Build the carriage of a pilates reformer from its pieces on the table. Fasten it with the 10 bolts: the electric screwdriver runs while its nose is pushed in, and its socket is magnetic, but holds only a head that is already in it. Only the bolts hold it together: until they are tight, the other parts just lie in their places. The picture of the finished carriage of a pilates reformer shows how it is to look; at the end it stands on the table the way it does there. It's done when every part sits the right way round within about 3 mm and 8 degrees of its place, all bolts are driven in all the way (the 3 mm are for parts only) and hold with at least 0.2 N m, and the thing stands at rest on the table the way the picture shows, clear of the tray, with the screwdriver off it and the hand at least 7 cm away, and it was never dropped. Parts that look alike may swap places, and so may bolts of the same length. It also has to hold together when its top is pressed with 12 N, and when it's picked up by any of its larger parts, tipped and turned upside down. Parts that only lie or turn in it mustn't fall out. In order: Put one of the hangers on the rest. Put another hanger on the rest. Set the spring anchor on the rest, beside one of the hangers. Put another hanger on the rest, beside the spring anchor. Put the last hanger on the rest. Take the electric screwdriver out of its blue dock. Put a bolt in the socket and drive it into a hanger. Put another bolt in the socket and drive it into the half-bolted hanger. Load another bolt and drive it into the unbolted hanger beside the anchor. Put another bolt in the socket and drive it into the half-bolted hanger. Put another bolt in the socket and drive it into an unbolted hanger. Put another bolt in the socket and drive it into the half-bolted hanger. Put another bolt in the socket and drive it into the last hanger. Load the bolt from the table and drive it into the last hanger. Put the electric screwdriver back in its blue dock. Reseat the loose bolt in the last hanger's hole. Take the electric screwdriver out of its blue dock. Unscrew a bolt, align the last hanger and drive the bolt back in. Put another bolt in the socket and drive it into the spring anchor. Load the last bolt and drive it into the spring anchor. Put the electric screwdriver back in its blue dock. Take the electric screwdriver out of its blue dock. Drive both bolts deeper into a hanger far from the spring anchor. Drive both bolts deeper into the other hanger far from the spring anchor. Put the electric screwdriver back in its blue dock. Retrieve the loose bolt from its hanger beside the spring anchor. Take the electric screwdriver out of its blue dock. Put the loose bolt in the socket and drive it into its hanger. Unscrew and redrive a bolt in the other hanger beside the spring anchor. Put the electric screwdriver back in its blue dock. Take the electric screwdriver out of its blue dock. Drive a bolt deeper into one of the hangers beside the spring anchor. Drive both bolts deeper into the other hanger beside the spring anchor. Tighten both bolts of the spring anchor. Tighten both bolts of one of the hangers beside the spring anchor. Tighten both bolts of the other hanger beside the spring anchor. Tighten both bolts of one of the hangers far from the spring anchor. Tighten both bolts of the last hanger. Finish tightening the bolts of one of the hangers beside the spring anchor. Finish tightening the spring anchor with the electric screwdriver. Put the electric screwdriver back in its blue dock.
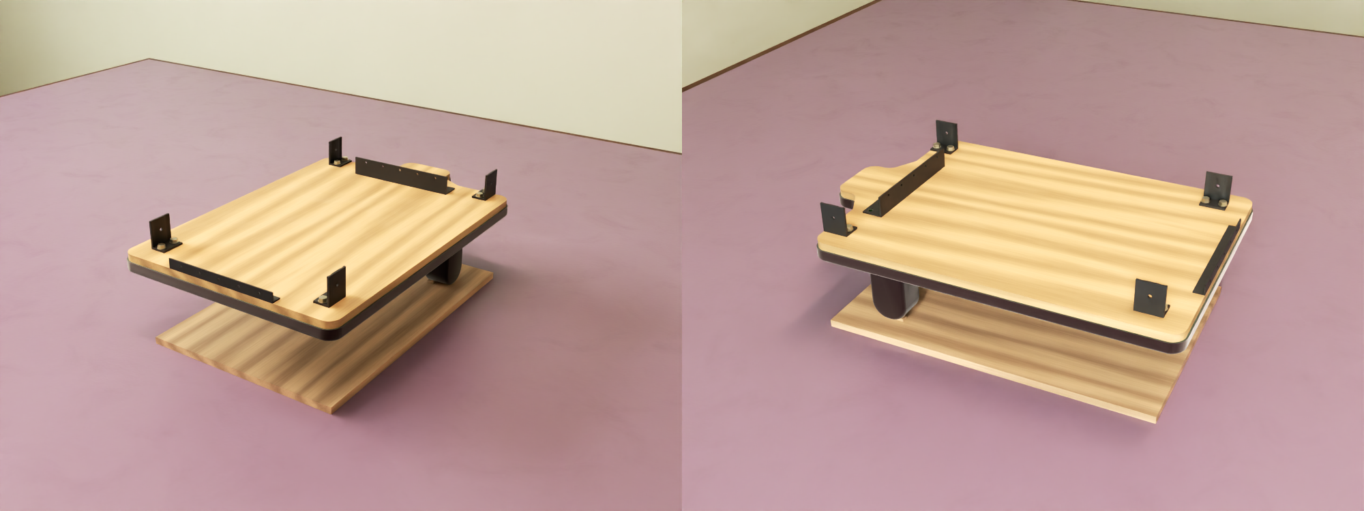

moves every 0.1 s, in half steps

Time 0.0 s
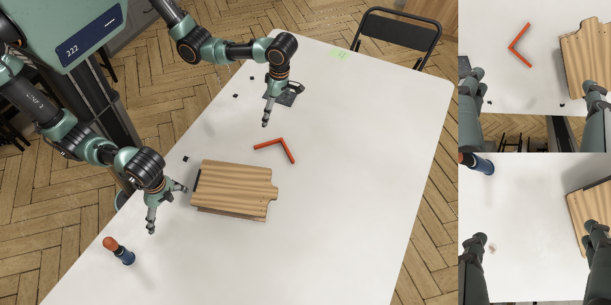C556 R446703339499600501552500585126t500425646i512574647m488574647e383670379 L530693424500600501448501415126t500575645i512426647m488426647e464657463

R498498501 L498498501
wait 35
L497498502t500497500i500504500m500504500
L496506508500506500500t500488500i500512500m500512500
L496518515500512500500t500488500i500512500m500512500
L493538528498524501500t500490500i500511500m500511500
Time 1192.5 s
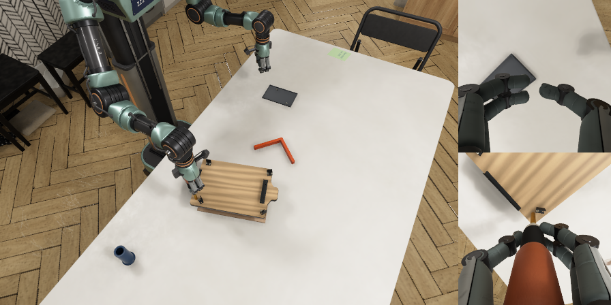C556 R459724369501600498568498426019t500478645i512514646m488513646e397672420 L526739527501600500469500595011t500514630i512486631m488486631e458688568

Ri500478490
hold
hold
R498496501499494498500
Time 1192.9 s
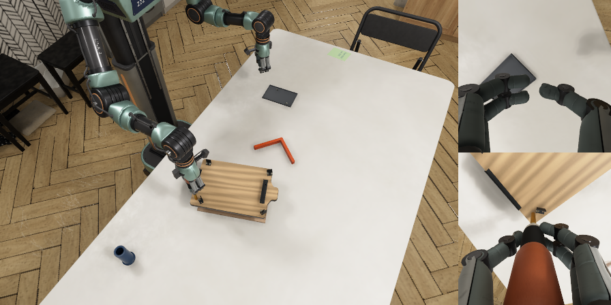C556 R459724369500600498568498427019t500478645i512514646m488513646e397672420 L526739527501600500469500595011t500514630i512486631m488486631e458688568

R500498503499460498500
R498498504499424498500
R500498503500404500500
R500498503500398500500
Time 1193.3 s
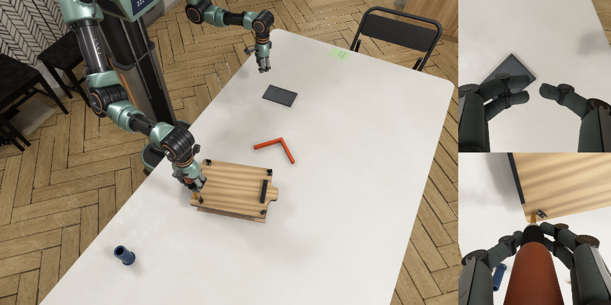C556 R459724369502600499596498472019t500478645i512514646m488513646e396672420 L526739527501600500469500595011t500514630i512486631m488486631e458688568

R500498503500398500500
R498498501500400500500
R498498501500398500500
R498498501500404500500
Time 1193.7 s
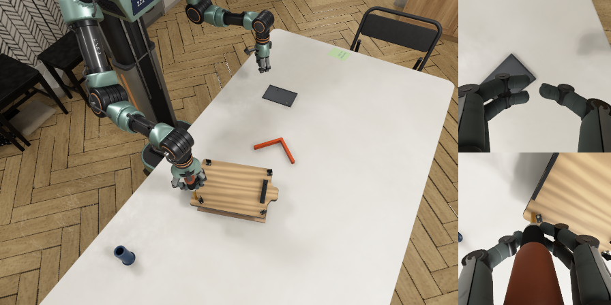C556 R459724369502600500591498542019t500478645i512514646m488513646e396672419 L526739527501600500469500595011t500514630i512486631m488486631e458688568

R498496501499438498500
hold
hold
R500498503500500500500
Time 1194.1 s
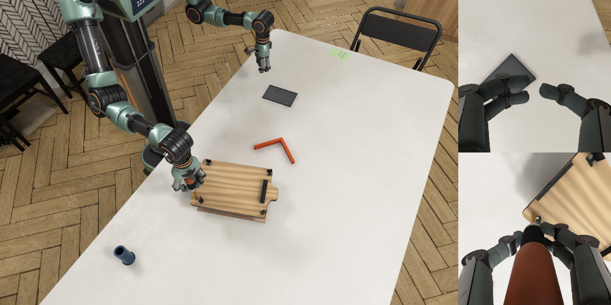C556 R459724369502600501582498558019t500478645i512515646m488513646e396672419 L526739527501600500469500595011t500514630i512486631m488486631e458688568

hold
hold
R498498501499488498500
R497496502499456498500
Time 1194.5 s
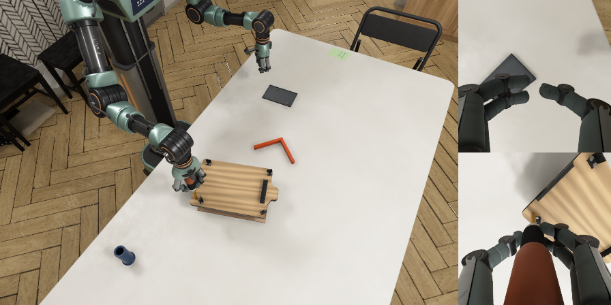C556 R459724369502600501578498563019t500478645i512514646m488513646e396672419 L526739527501600500469500595011t500514630i512486631m488486631e458688568

R497496502500428500500
R498496501500414500500
R500496503500412500500
R498496501499412498500
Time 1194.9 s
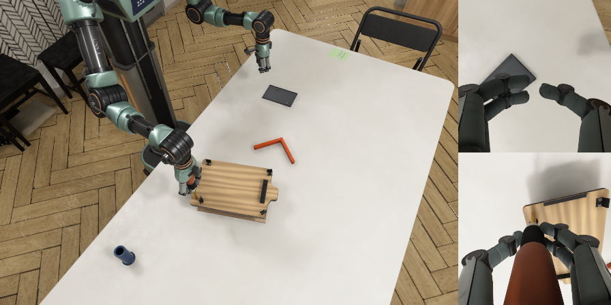C556 R459724369501600503529497596019t500478645i512514646m488513646e396672419 L526739527501600500469500595011t500514630i512486631m488486631e458688568

R498496501499412498500
R498498501498414501500
R500498503498424501500
R500498503500458500500
